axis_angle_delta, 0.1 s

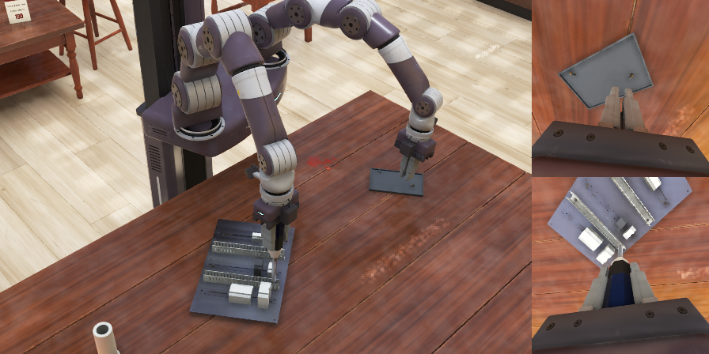R 396 -418 172, 0 -1 -100, 26 97 -1, 33. L 544 82 53, -7 -10 -99, 94 -33 -3, 9. Base. Camera 860 -1362 1218, -35 68 -64, 89 46 1

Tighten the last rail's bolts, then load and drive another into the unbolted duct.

right position: 0.0 0.0 0.1; gripper: 0.0
left position: 0.4 0.0 -0.3; rotation: 0.04 -0.14 -0.99 9.1; gripper: 0.9
base: 0.0 0.0 0.0
